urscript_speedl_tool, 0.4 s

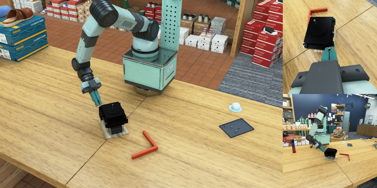R -221 859 1167, 41 72 -57, -81 0 -58, 6. Camera 973, 0 57 82, 100 0 0

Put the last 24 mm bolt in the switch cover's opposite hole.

speedl(in_tool([-0.006, 0.000, 0.006, 0.00, 0.00, 0.00]), a=5)
rq_move(255)
